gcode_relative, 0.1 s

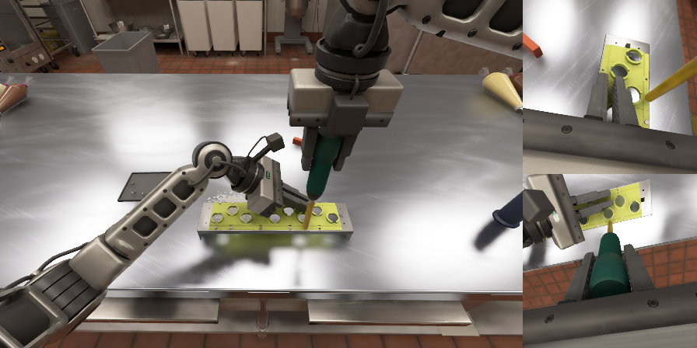R 369 -86 221, 2 1 -100, 0 -100 -1, 34. L 420 -85 60, 0 -82 -57, -100 0 0, 7. Base. Head 0 45. Camera 121 0 441, 71 0 -71, 0 -100 0

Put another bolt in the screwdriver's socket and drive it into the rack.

T1 G91 G1 X0.2 Y0.1 Z-1.4 A0.0 B0.0 C0.0 S24.6
T2 G91 G1 X0.0 Y0.0 Z0.0 A0.0 B0.0 C0.0 S8.7
